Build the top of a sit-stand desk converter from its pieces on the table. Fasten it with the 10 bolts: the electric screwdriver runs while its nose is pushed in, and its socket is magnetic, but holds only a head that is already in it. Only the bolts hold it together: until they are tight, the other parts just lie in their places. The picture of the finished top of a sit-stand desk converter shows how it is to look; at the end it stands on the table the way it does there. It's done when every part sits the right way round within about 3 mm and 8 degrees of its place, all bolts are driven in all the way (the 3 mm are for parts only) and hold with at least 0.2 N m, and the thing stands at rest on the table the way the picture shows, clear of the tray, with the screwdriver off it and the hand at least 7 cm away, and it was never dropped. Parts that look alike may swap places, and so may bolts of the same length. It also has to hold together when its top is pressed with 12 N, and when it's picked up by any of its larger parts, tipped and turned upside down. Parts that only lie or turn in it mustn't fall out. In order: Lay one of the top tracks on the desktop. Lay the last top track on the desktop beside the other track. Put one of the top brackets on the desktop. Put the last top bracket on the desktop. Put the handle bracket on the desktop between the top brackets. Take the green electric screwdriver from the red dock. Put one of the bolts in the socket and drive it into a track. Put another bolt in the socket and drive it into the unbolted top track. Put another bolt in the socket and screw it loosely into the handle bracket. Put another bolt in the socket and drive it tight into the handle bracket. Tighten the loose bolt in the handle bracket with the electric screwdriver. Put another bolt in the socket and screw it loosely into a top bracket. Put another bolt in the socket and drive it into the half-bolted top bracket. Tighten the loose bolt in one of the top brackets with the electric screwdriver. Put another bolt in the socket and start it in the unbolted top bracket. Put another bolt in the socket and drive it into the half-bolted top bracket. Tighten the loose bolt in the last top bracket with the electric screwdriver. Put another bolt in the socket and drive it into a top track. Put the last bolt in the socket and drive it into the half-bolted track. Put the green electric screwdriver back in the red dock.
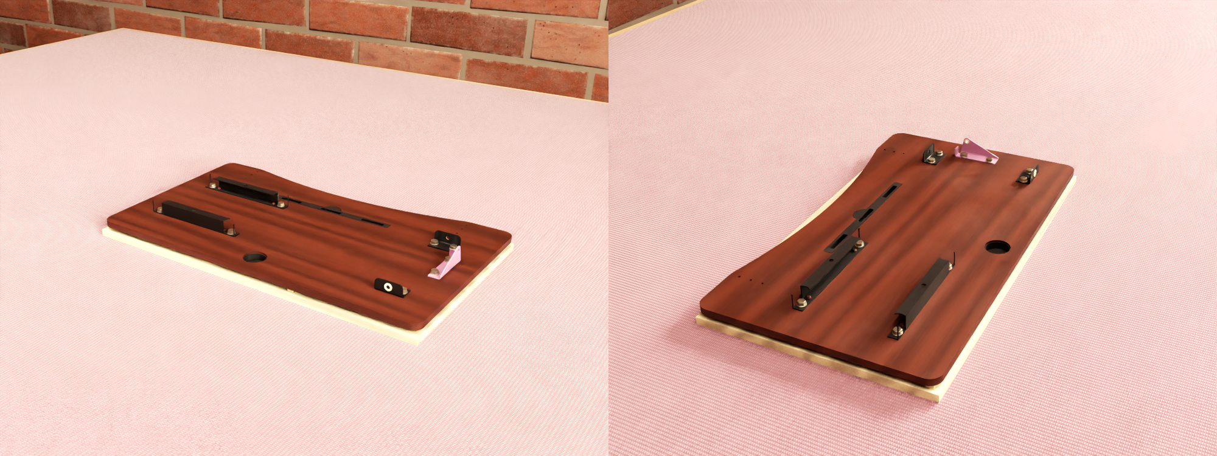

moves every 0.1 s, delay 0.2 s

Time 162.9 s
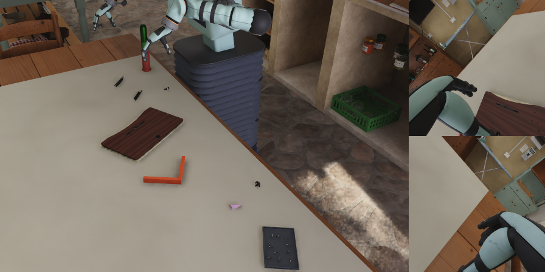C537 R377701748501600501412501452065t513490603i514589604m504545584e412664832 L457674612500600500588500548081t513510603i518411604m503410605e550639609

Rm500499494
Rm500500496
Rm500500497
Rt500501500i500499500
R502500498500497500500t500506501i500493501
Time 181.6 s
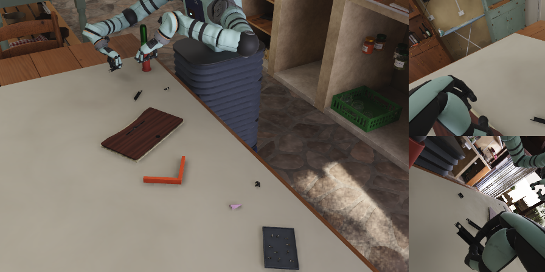C537 R398731691512597481578479441000t515530591i516545591m505538553e406699775 L442689629481592534580494559016t514481591i514440592m505464563e539659604

R499498502495514491500 L482522525515495505500t501490495i503514493m501500497e484541506
R499499502495514491500 L482522525515495505500t502484494i503516492
R499499502495514490500 L482522525516495505500i501510496m500500497
R499499502495514489500 L481522525517495505500t500507503i498489506m500500502
R499499502495514489500 L481521524516495505500m500500502
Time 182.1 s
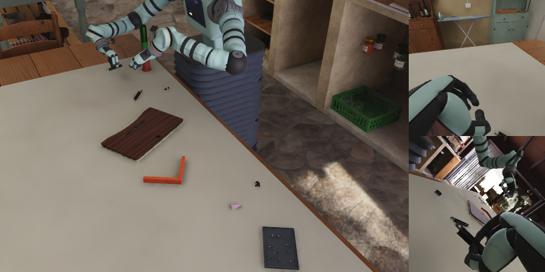C537 R397731692521592467553461425000t515530591i516545591m505538553e411706783 L431701643469576557575483563000t515470587i517455585m506464560e531679606

R499498502496513489500 L481521525516496504500t499509504i498489505m500500502
R500498502496513488500 L481522525516497504500m500500501
R499499502496513488500 L481523524516496504500
R499499502497512488500 L481523525517496504500
R499499502497512487500 L482523525517497504500
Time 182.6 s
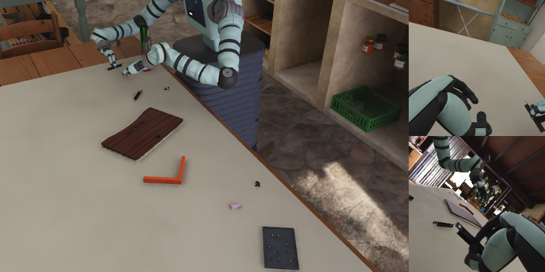C537 R396730692530583454522447418000t515530591i516545591m505538553e418713789 L420713657459551575572468561010t515477590i515445592m505464561e524700615

R500499502497512487500 L482522524515498503500
R500498502497511487500 L483520524513498502500
R499499501498511486500 L484515524510498502500
R499499501498511485500 L485511524506499502500
R499499502498510485500t501506497 L487507521503499501500
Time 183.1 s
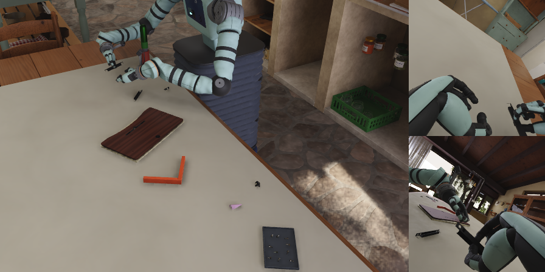C537 R396730693538572442489441420000t515530591i516545591m505538553e424718793 L409725671453524585572455553010t514477590i514444592m505464562e518716630

R499499502498510486500 L489504519
R500499501498510485500 L492501515
R500499501499509485500 L496500509500500500500
R500499501499508485500 L499500505
R499498501499508484500
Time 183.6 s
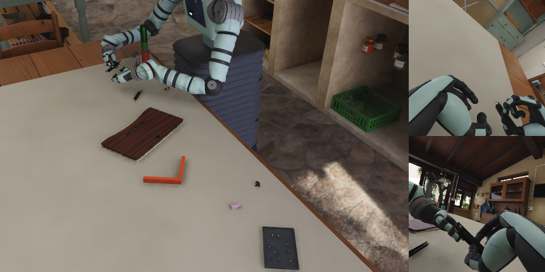C537 R395730693544558432457447427000t515530591i516545591m505538553e429721796 L401729682451518585572452551010t514477590i514444592m505464562e511721639

R500498501499507484500
R500499501499507484500
R499499501499507483500
R499499501500506483500
R499499501500505483500
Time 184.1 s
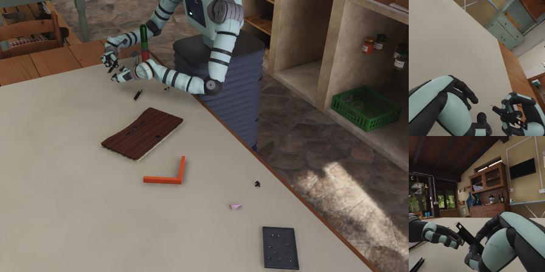C537 R394730693549543424433463436000t515530591i516545591m505538553e432722799 L401730683451518585572452551010t514477590i514444592m505464562e510722640

R500499501500505483500
R500499501500504483500
R500499501500504483500e498499502
R500499500500504483500
R500499500500503483500
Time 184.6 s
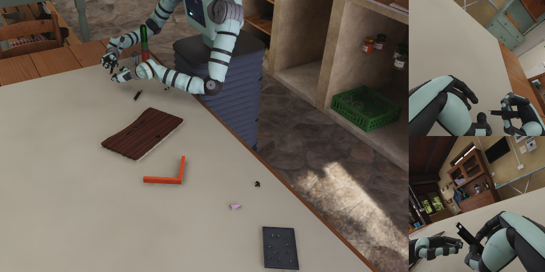C537 R394729693553526419419489443000t515530591i516545591m505538553e431721802 L401730683451518585572452551010t514477590i514444592m505464562e510722640

R499499501500502483500 L500498500
R499499501500501482500
R500498500501501482500
R500498500501500483500
R500499501500500483500
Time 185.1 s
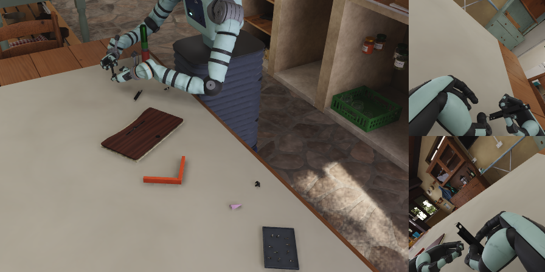C537 R393729693555507417417518447000t515530591i516545591m505538553e429719804 L401730683451518585572452551010t514477590i514444592m505464562e510722640

R500499501500500482500
R500498499501499483500t500506497
R502498496501498485500
R505498494500499489500
R507497492500500492500i501497499
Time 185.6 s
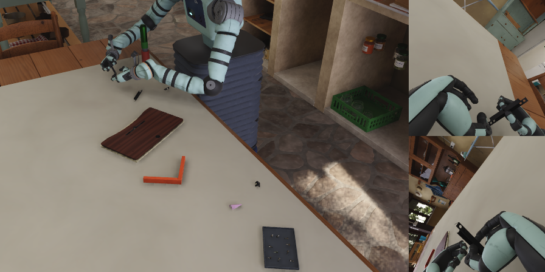C537 R393729693554490417428545447000t515530591i516545591m505538553e425716804 L401730683451518585572452551010t514477590i514444592m505464562e510722640

R507496491500500495500
R506496492
R504497494
hold
hold
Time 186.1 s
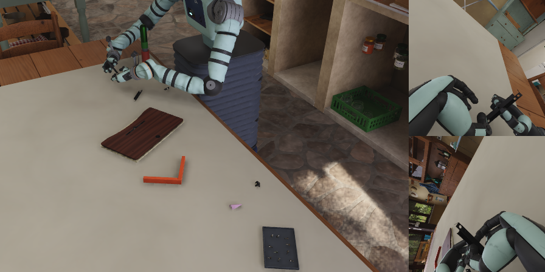C537 R395728689553482417435555447000t515530591i516545591m505538553e423715802 L401730683451518585572452551010t514477590i514444592m505464562e510722640

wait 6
Rt501505497
hold
hold
hold
hold
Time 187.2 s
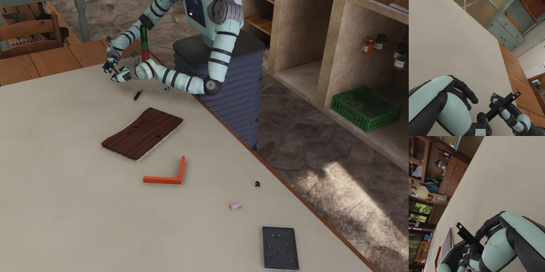C537 R395727689553482417435555447000t515530591i516545591m505538553e423715802 L401730683451518585572452551010t514477590i514444592m505464562e510722640

hold
hold
hold
hold
Ri500497499
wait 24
L500499502500501500500
L499499503499502500500
L497499506498504500500
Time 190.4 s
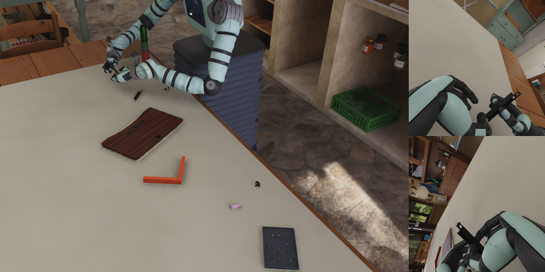C537 R395727689553482417435555447000t515530591i516545592m505538553e423715802 L401730683451518585572452551010t514477590i514444592m505464562e510722640

L495500509498506500500
L495501510498505500500
Rt501506497 L495500510499505500500
L496500510499504500500
R502498500 L497499508
